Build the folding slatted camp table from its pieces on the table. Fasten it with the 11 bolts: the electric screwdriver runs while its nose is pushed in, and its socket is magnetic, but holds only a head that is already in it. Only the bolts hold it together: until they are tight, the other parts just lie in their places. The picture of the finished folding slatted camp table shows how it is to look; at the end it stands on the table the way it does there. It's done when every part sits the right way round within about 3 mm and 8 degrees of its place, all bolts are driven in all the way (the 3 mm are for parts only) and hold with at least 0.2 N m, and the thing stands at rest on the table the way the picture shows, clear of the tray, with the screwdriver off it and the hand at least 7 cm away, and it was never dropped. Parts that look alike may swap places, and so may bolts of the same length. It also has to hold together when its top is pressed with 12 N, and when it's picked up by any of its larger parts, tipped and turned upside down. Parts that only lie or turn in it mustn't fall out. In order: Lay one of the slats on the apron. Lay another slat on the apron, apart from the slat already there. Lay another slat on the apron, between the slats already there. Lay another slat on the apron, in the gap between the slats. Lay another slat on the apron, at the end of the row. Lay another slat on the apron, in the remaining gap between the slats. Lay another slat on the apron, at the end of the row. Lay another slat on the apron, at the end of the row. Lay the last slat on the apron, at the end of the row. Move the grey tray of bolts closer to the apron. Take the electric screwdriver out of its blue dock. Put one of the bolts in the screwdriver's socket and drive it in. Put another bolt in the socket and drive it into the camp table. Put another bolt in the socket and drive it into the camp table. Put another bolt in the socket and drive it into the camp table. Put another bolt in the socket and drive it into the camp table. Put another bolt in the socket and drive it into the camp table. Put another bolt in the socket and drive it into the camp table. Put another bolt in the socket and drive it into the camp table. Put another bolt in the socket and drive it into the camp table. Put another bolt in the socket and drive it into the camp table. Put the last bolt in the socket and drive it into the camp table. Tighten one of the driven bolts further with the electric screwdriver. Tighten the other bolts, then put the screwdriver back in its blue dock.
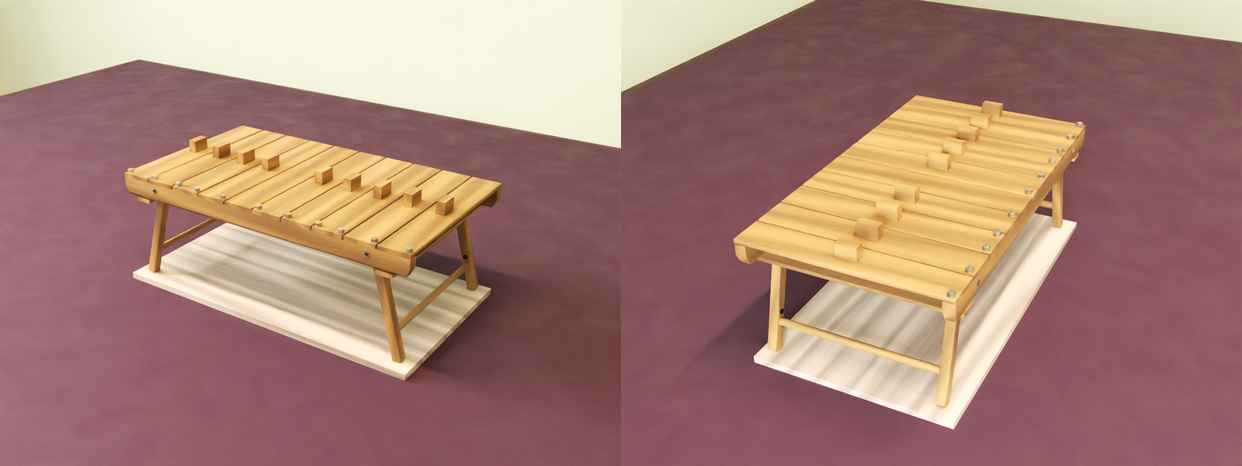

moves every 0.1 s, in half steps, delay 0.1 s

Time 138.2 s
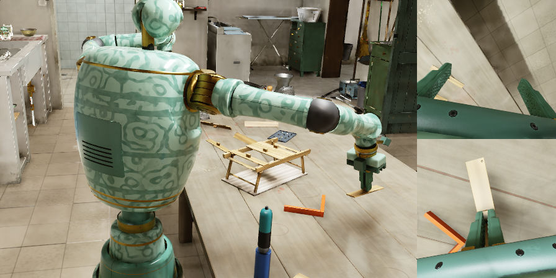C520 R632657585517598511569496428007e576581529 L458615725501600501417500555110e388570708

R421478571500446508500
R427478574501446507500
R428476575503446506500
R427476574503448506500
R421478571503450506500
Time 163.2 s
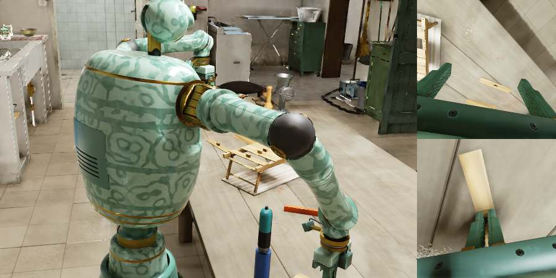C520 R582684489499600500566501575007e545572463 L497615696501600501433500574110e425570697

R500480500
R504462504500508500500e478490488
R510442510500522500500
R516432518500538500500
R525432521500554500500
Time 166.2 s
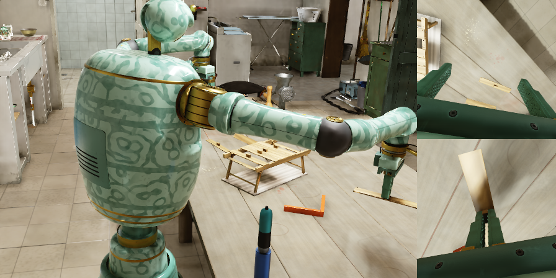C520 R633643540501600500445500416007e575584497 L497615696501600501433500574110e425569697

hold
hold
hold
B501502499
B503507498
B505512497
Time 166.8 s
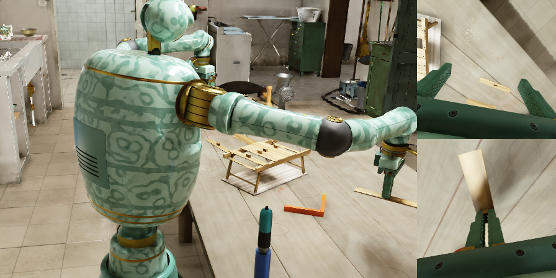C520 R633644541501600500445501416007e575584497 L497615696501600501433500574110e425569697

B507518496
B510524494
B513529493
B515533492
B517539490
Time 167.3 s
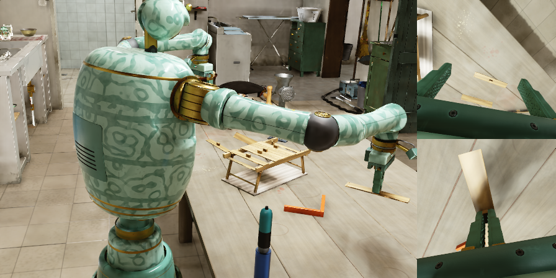C520 R628644550501600500443501417007e570584506 L495615708501600501435500576110e424569709

B519544489
B521548488
B522550487
B523554486
B525558486
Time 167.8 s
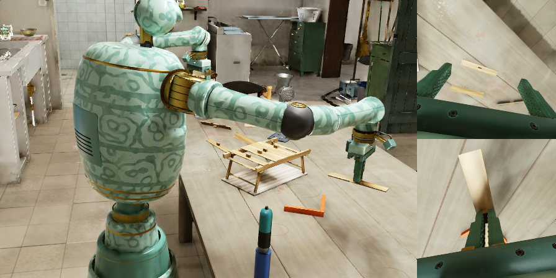C520 R619644568501600500440500420007e560584526 L494615732501600501438500579110e422569735

B526560486
B527562485
B528564484
B529564484
B529565484
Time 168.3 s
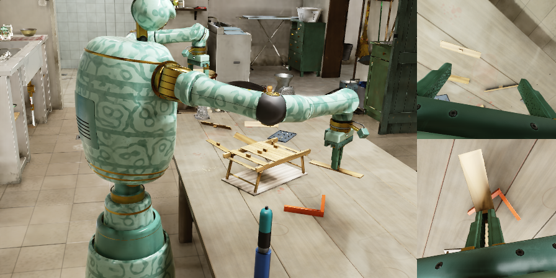C520 R609644593501600500435500424007e547584554 L493615764501600501443500582110e421569770

B529565483
B528564484
B528564484
B527562485
B526560485
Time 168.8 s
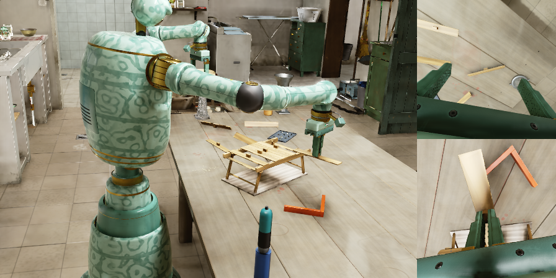C520 R599644619501600500431500428007e535584584 L494615797501600501448500585110e423569807

B525556486
B524554486
B522551487
B520547489
B518542490
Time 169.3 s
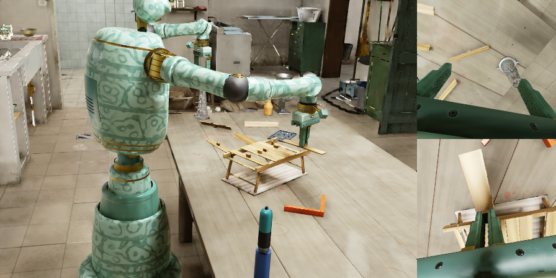C520 R592644645501600500427500432007e525584615 L496615828501600500452500588110e427569845

B516537491
B515534491
B512528493
B509523495
B507516496
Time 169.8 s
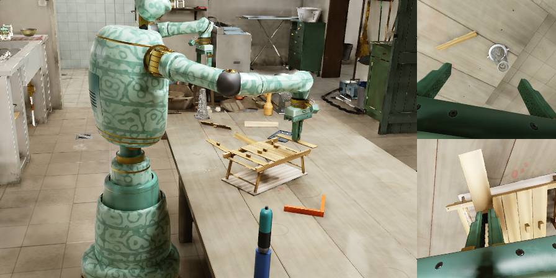C520 R589644657501600499425500434007e522584629 L498615843501600500455500589110e429569861

B505511497
hold
hold
hold
hold
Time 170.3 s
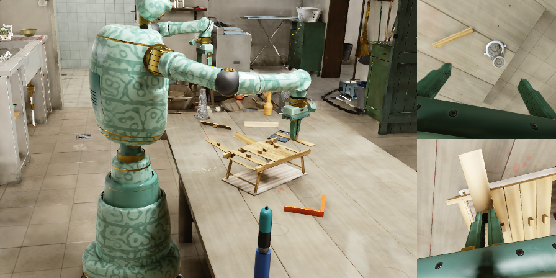C520 R588644660501600500425500434007e521584633 L499615846501600500455500590110e430569866

hold
hold
hold
hold
hold
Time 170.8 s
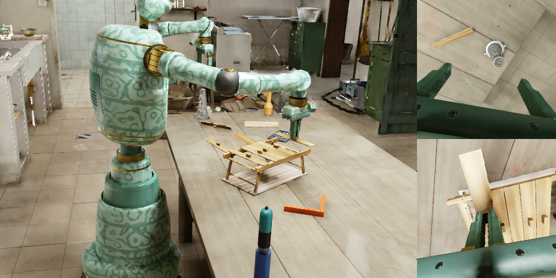C520 R588644660501600500425500434007e521584633 L499615846501600500455500590110e430569866

hold
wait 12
R497500503
R493502512
R485508525
R475514537
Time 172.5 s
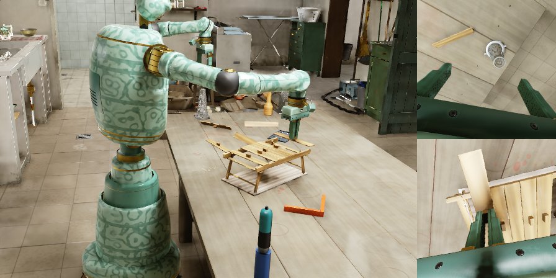C520 R587644662501600499425500434007e520585633 L499615846501600500455500590110e430569866

R470522544
R470532544
R473534539501498501500
R481532526
R488524514
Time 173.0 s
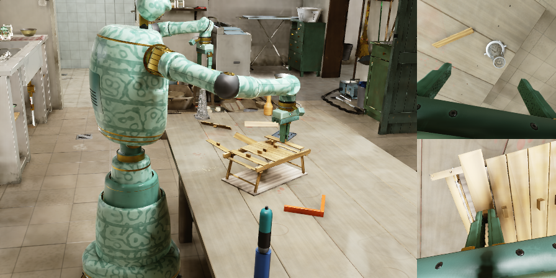C520 R580652672501600500425500433007e520587633 L499615846501600500455500590110e430569866

R494516505
R496508501
hold
hold
hold
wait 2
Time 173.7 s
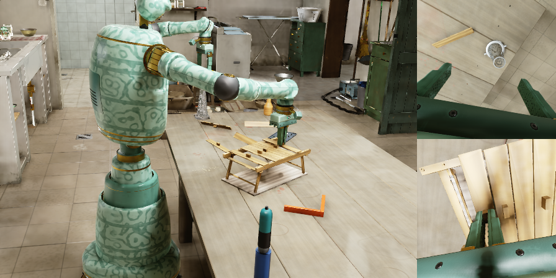C520 R579655673500600500425500433007e520589633 L499615846501600500455500590110e430569866

R497500500
R496504501
R497506500
R499506501
R500504500
hold
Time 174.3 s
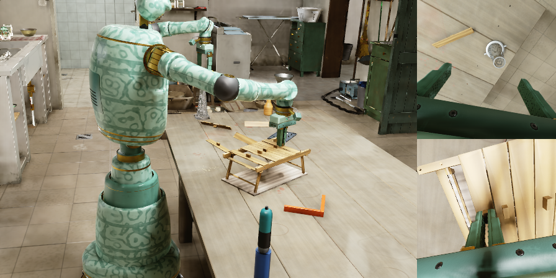C520 R578656674500600500425500433007e520589633 L499615846501600500455500590110e430569866

R499500499
hold
hold
R500498500500500500517
hold
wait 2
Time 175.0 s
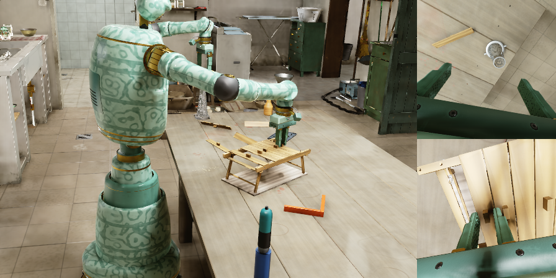C520 R578656674500600500425500433024e520589633 L499615846501600500455500590110e430569866

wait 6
R500492497
R502482493500500500505
R509468486
R518458478500500500509
R522456471
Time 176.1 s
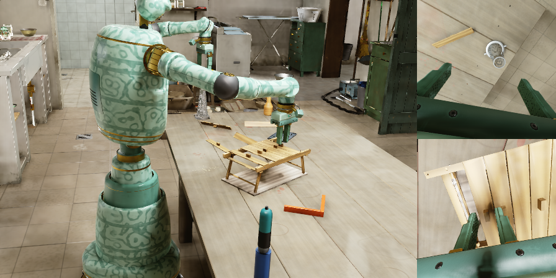C520 R580652672501600500425500433038e519588632 L499615846501600500455500590110e430569866

R522460468500500500506
R518472475
R515484484
R509492492
hold
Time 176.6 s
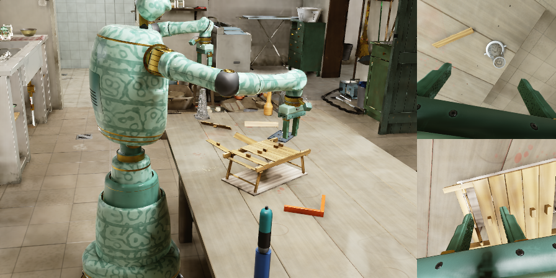C520 R585644665500600500425500433044e520585633 L499615846501600500455500590110e430569866

hold
hold
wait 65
R491500508
R482500519
R468500539499492499500
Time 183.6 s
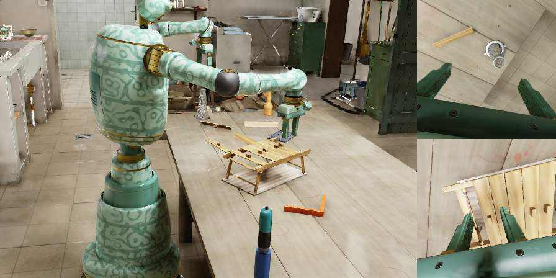C520 R584644667500600500426500433044e520585633 L499615846501600500455500590110e430569866

R451500556500482500500
R441500572500468500500
R438500580503454500500
R438500583501444501500
R435502586501436501500
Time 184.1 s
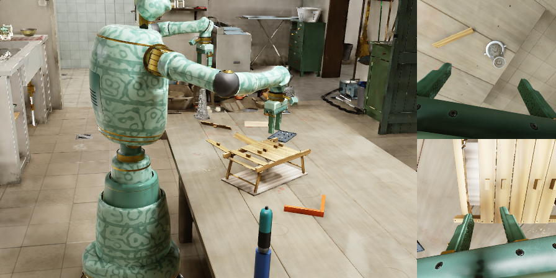C520 R569644686501600500452501412044e520586632 L499615846501600500455500590110e430569866

R434504584501430501500
R435506583500428500500
R438508580500428500500
R438510577501426501500
R442508573501426501500e527502541
